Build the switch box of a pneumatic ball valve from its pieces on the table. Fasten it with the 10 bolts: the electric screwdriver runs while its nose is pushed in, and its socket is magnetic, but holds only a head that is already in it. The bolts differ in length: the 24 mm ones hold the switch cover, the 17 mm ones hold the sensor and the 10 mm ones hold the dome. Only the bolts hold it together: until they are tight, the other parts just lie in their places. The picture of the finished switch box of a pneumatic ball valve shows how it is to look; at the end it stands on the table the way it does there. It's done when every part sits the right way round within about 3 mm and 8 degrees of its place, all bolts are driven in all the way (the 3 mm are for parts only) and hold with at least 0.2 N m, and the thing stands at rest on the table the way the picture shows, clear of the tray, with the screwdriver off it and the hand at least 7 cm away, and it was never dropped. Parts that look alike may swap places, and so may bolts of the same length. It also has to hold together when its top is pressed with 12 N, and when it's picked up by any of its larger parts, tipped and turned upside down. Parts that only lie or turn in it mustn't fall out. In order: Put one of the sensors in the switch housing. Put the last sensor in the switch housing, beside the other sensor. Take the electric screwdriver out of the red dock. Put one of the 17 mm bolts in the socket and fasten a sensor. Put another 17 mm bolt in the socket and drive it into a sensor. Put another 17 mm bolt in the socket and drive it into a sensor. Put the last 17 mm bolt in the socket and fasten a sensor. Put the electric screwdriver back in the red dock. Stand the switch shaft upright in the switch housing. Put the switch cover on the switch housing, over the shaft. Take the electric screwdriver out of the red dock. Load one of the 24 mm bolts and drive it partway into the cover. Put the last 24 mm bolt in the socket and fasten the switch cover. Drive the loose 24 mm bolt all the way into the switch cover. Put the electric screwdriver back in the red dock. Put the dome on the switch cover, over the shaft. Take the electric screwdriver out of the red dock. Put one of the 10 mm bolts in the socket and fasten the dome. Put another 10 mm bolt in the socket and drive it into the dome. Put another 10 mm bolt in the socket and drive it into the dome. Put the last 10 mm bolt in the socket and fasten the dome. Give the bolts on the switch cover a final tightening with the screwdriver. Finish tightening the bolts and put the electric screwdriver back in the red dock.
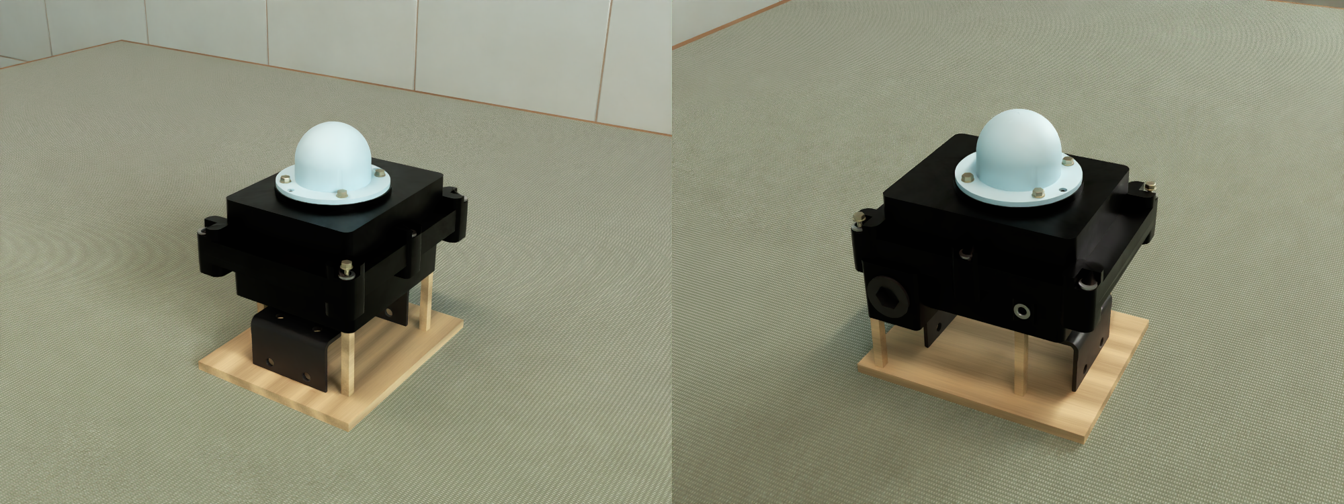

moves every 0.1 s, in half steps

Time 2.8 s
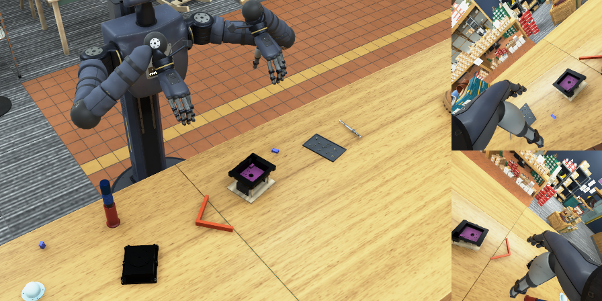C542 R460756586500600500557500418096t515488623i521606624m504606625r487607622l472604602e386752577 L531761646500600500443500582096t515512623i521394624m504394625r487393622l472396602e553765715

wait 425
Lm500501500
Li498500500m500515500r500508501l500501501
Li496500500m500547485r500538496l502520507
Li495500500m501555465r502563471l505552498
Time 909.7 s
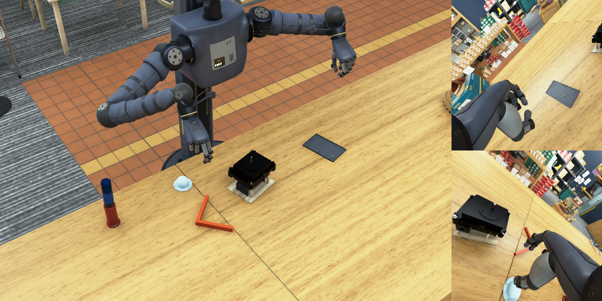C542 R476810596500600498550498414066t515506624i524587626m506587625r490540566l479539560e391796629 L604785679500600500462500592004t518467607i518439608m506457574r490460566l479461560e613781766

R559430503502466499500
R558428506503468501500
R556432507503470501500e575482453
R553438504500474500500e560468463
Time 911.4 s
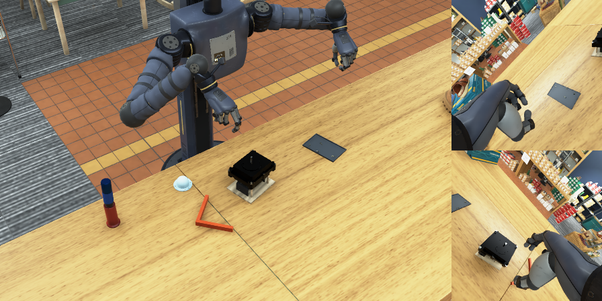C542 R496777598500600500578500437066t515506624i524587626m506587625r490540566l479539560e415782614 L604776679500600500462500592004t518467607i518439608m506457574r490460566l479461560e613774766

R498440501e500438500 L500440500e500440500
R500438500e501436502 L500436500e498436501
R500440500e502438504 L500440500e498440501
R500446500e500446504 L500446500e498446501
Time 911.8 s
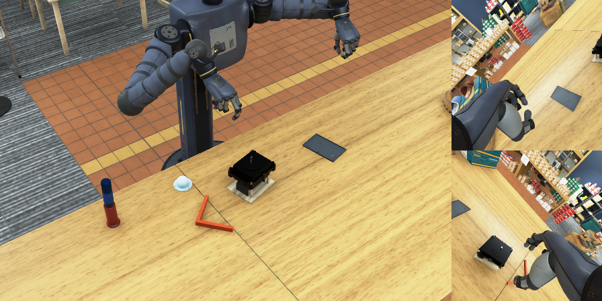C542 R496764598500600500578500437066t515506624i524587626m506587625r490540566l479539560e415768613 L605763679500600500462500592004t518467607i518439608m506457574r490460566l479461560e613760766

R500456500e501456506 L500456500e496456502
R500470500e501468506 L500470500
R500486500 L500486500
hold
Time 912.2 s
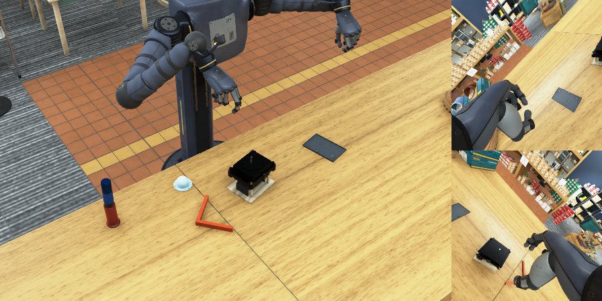C542 R496759598501600500578500437066t515506624i524587626m506587625r490540566l479539560e415761614 L605758679500600500462500592004t518467607i518439608m506457574r490460566l479461560e613752767

hold
hold
hold
hold
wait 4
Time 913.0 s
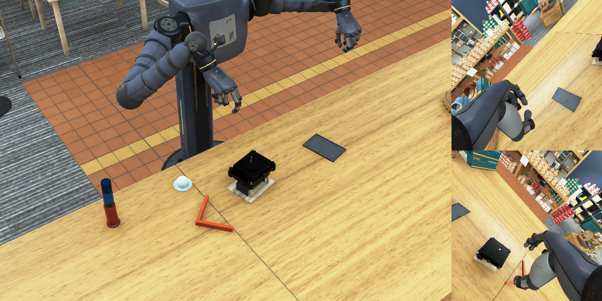C542 R496759598500600500578500437066t515506624i524587626m506587625r490540566l479539560e415761614 L605758679500600500462500592004t518467607i518439608m506457574r490460566l479461560e613753767

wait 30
Rt500499500i500501500m500501500
R505508487500496500500
R510520471500488500500
R512540455500480500500
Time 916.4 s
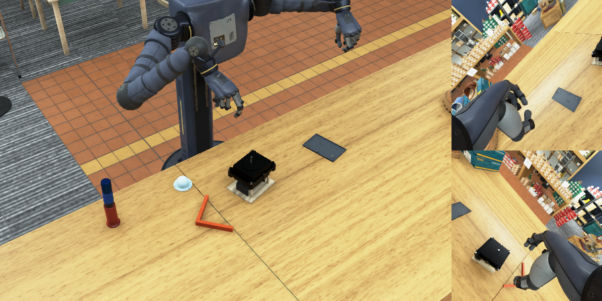C542 R497762594500600500581500442067t515505624i524588626m506588625r490540566l479539560e415762614 L605758679500600500462500592004t518467607i518439608m506457574r490460566l479461560e613753767

R507558444500472500500
R492576446500466500500
R478584457498464501500
R465586472497464499500
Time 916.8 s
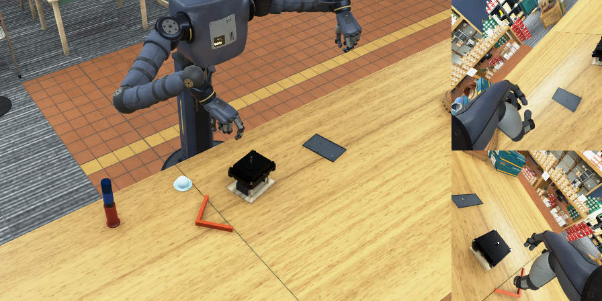C542 R495779583499600500594501465068t515505624i524588626m506588625r490540566l479539560e410768617 L605758679500600500462500592004t518467607i518439608m506457574r490460566l479461560e613753767

R459582484499462498500
R456578492500462500500
R454576495500462500500
R451576499500462500500
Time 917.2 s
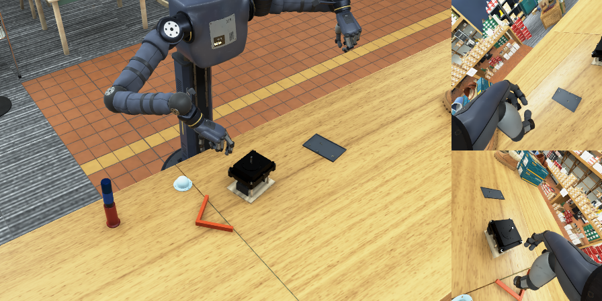C542 R485796581500600500600500493068t515505624i524588626m506588625r490540566l479539560e401772623 L605758679500600500462500592004t518467607i518439608m506457574r490460566l479461560e613753767

R449574504500462500500
R448572511500462500500
R449572518498462501500
R449572522498462501500
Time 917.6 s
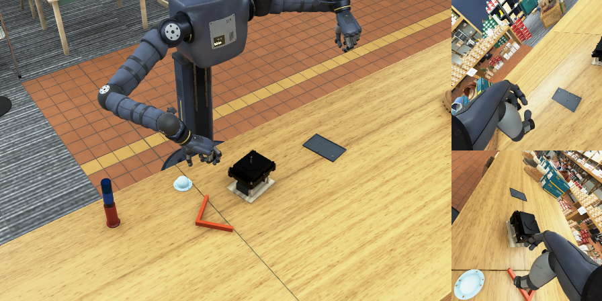C542 R474812584500600499598500521068t515505624i524588626m506588625r490540566l479539560e395774628 L605758679500600500462500592004t518467607i518439608m506457574r490460566l479461560e613753767

R448572527500462500500
R445574533500462500500
R440574542500462500500
R444568544500466500500
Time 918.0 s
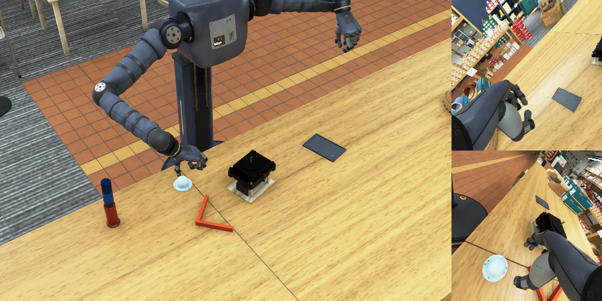C542 R461828592501600499588500548068t515505624i524588626m506588625r490540566l479539560e389774633 L605758679500600500462500592004t518467607i518439608m506457574r490460566l479461560e613753767

R452560543501470502500
R469552528501480502500
R485544511
R496526502
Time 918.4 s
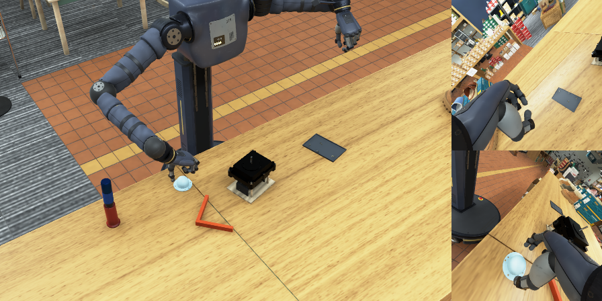C542 R456839597500600500582500558068t515505624i524588626m506588625r490540566l479539560e386775636 L605758679500600500462500592004t518467607i518439608m506457574r490460566l479461560e613753767

R500510500
R500500500
hold
hold
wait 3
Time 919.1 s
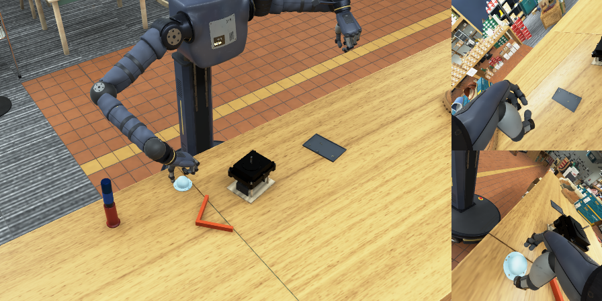C542 R456839597500600500582500558068t515505624i524588626m506588625r490540566l479539560e386776636 L605758679500600500462500592004t518467607i518439608m506457574r490460566l479461560e613753767

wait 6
R500502500
R499510498
R499520498
R499524498
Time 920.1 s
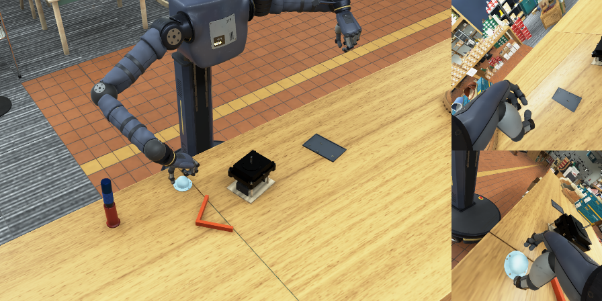C542 R455841596500600500582500558068t515505624i524588626m506588625r490540566l479539560e387777636 L605758679500600500462500592004t518467607i518439608m506457574r490460566l479461560e613753767

R501526497
R501522497
R499516498
R500508500
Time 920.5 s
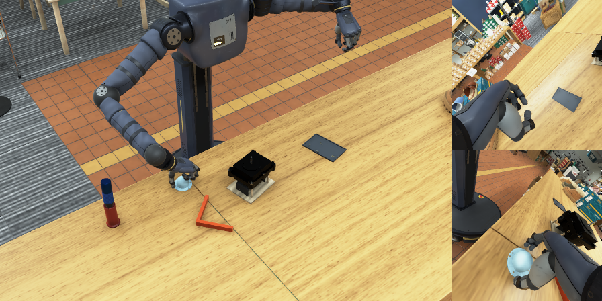C542 R456846596500600500582500558068t515505624i524588626m506588625r490540566l479539560e388780636 L605758679500600500462500592004t518467607i518439608m506457574r490460566l479461560e613753767

hold
hold
Rt500505500i500496500m500495500
hold
Rt500505500i500495500m500495500
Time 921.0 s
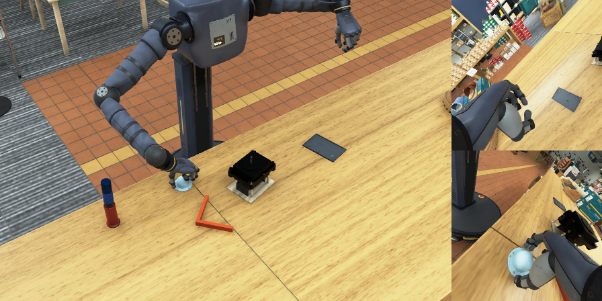C542 R456846596500600500582500558061t515509624i524585626m506584625r490540566l479539560e388780636 L605758679500600500462500592004t518467607i518439608m506457574r490460566l479461560e613753767

Rt500504500i500495500m500495500
Rt500504500i500495500m500495500
Rt500504500i500495500m500495500
Rt500504500i500495500m500495500
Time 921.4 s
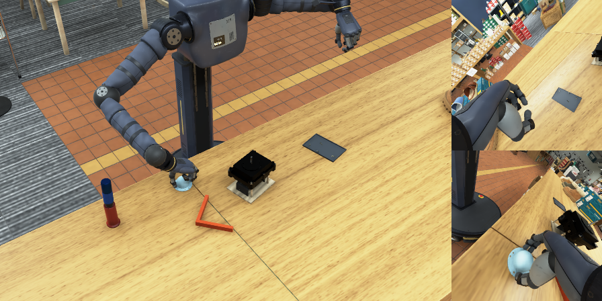C542 R456846596500600500582500558051t515513624i524579626m506579625r490540566l479539560e388780636 L605758679500600500462500592004t518467607i518439608m506457574r490460566l479461560e613753767

Rt500504500i500495500m500495500
Rt500504500i500495500m500495500
Rt500504500i500494500m500495500
Rt499500500i500494500m500495500
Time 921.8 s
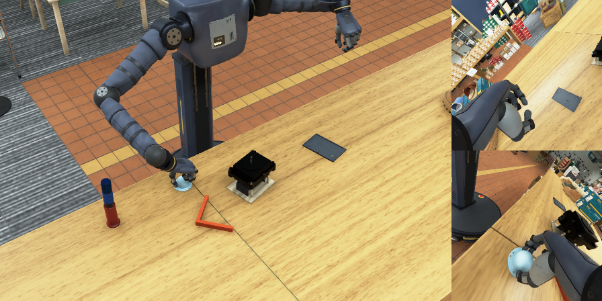C542 R456846596500600500582500558041t515517625i524573626m506573625r490540566l479539560e388780636 L605758679500600500462500592004t518467607i518439608m506457574r490460566l479461560e613753767

Rt500501500i500499500m500499500
Rt500506499i500499499m500499499r500500499l500500499
Rt501512499i499495499m500496499r500500497l501500497
Rt501513498i499494499m500494498
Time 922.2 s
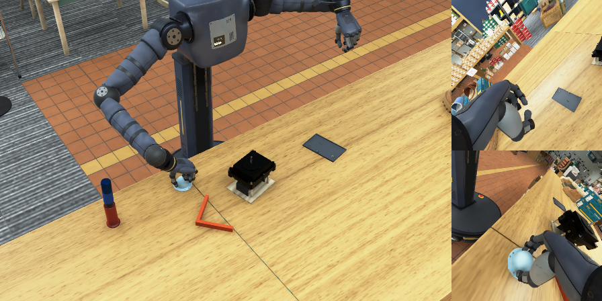C542 R456846596500600500582500558037t515519624i524571625m506571625r490540565l479539559e388780636 L605758679500600500462500592004t518467607i518439608m506457574r490460566l479461560e613753767

Ri499493499r500500497
Ri499493499m500493498r500500497l500500498
Rt501511498l500500498
Rr500500497l500500498
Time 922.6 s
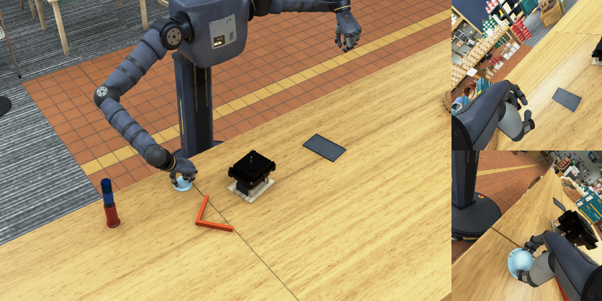C542 R456846596500600500582500558036t515519624i524570626m506570625r490540561l479539555e388780636 L605758679500600500462500592004t518467607i518439608m506457574r490460566l479461560e613753767

Rt500512498m500494499r500500497l500501498
Rl500501498
Rr500501497l500501498
R500496500l500501498e498490496
